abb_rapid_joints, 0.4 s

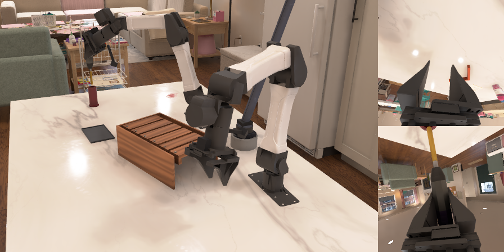R joints -41 16 79 25 90 0, 460 -650 994, 65 -57 -50, 66 75 0, 30. L joints -22 -9 109 65 90 0, 292 393 896, 24 10 -97, -36 93 0, 50. Camera 699 1231 1443, -33 -86 -40, -93 36 0
T_ROB_R: MoveAbsJ [-41.1,16.1,79.3,24.9,90.2,0.1], vmax, fine, tool0;
T_ROB_R: g_MoveTo 29.9;
T_ROB_L: MoveAbsJ [-21.6,-9.2,108.9,65.3,90.1,-0.3], vmax, fine, tool0;
T_ROB_L: g_MoveTo 49.5;

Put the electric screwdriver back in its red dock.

T_ROB_R: MoveAbsJ [-41.1,15.1,86.6,18.4,90.2,0.0], vmax, fine, tool0;
T_ROB_R: g_MoveTo 19.9;
